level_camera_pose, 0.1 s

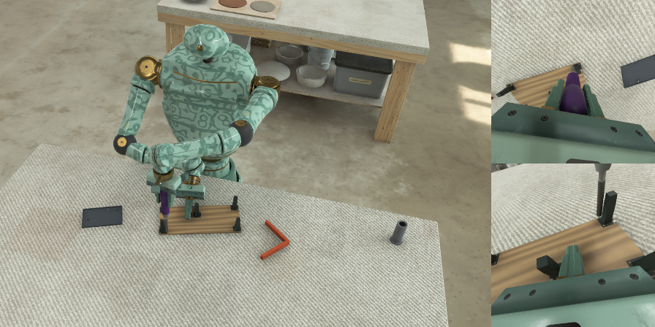R -124 1419 1346, -3 52 -85, -100 0 4, 0. L -196 1266 1266, 0 100 -1, -91 0 41, 35. Base. Camera 1441, 5 65 76, 100 -7 0
R469855586497552415400500504000 L451816567500600499409500541035 B500500500

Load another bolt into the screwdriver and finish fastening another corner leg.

R469856587496553415400500504000 L451817567500600499409500541025
